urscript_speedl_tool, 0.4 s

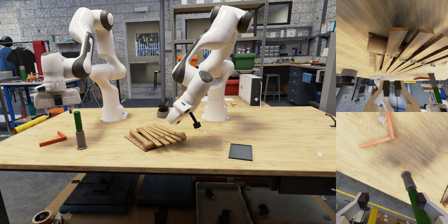R -537 257 1000, 0 100 -1, 88 0 47, 80. L 33 326 1003, -44 82 36, -60 3 -80, 8. Camera 436, -1 26 96, 100 4 0

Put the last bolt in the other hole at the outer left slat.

speedl(in_tool([0.000, 0.000, 0.000, 0.00, 0.00, 0.00]), a=5) # right
rq_move(1) # right
speedl(in_tool([0.033, 0.023, -0.023, -0.17, -0.14, -0.83]), a=5) # left
rq_move(226) # left
